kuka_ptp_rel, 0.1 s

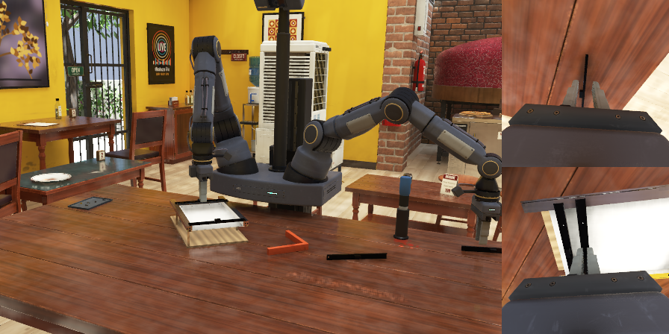R joints -35 37 -23 123 -11 28 71, 362 -118 93, -1 0 -100, 72 69 0, 7. L joints 59 49 -36 59 27 59 17, 190 750 42, 0 -1 -100, -95 -31 0, 26. Torso joints 506. Base. Camera 1742 725 535, -88 -42 -20, -44 90 2

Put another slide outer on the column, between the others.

R: GRIP(0.0)
L: PTP_REL {A1 0.16, A2 0.33, A3 0.10, A4 -0.22, A5 0.09, A6 -0.12, A7 -0.01}
